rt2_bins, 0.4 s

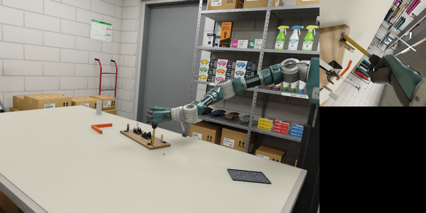R 537 -699 144, -19 -97 -14, 98 -18 -10, 0, tips 35 64 103, 20 38 67, 6 37 67, -9 33 63, -22 32 60. Base. Camera 1483 64 420, -79 -58 -18, -60 79 9

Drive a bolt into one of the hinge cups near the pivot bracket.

0 128 128 133 125 129 129 255 128 128 128 128 128 128 128 128 128 128 128 128 128 128 128 128 128 128
